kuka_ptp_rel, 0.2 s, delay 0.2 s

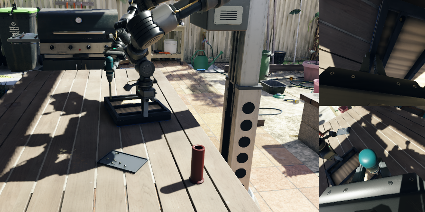R joints 74 35 -111 100 -11 -8 -107, 543 -54 199, 29 72 -63, 93 -37 1, 36. L joints 66 23 -112 102 -63 -28 1, 383 166 46, 0 0 -100, 25 -97 0, 13. Torso joints 864. Base. Camera 453 1439 543, -10 -93 -34, -99 10 2

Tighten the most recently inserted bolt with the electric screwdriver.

R: PTP_REL {A1 -1.19, A2 -0.45, A3 -0.17, A4 -1.36, A5 0.82, A6 0.43, A7 -0.95}
R: GRIP(0.4)
L: PTP_REL {A1 0.00, A2 -0.03, A3 0.01, A4 -0.14, A5 0.02, A6 0.10, A7 -0.10}
L: GRIP(0.0)
